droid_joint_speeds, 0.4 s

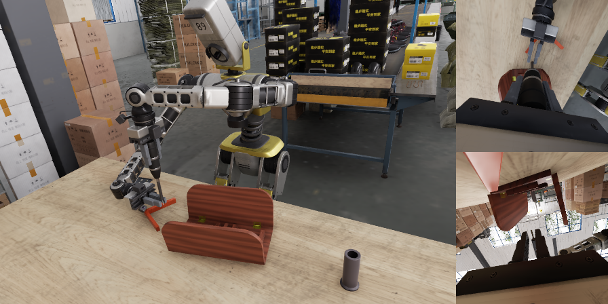R joints 38 27 -46 60 -42 72 -102, 491 -57 867, -2 100 0, -100 -2 0, 14. L joints 103 -1 -90 61 -79 96 -26, 489 -48 1039, 0 0 -100, -100 -3 0, 38. Torso joints 395. Base. Camera 1087 664 1462, -74 -52 -43, -53 84 -10

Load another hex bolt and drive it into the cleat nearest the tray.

[-0.01, 0.12, 0.03, -0.03, 0.03, 0.13, 0.02, 0.87, 0.07, 0.00, 0.04, -0.05, 0.04, 0.08, -0.01, 1.00, 0.000, 0.000, 0.000, 0.000]
